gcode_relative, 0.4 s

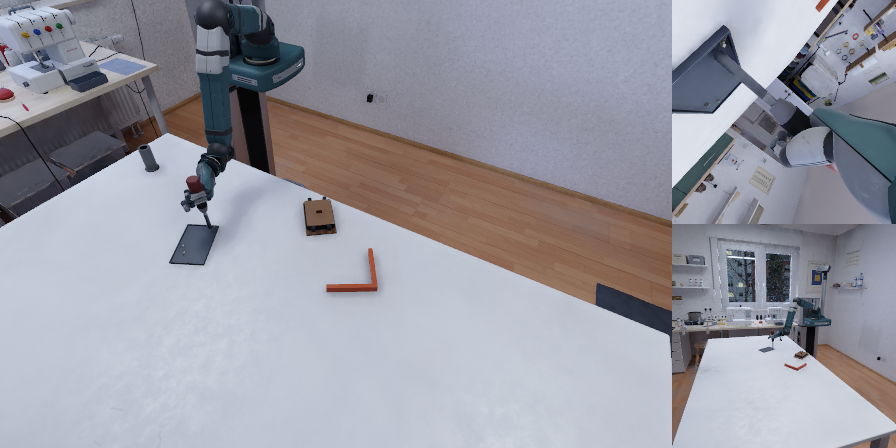R 252 -668 138, -31 -95 -2, 95 -31 7, 0, tips 35 65 102, 20 40 64, 6 40 63. Base. Camera 942 -1101 780, -31 63 -71, 89 46 2

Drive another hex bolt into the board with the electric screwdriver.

G91 G1 X-13.6 Y-18.8 Z-8.3 A9.6 B-4.7 C-2.8 S0.0
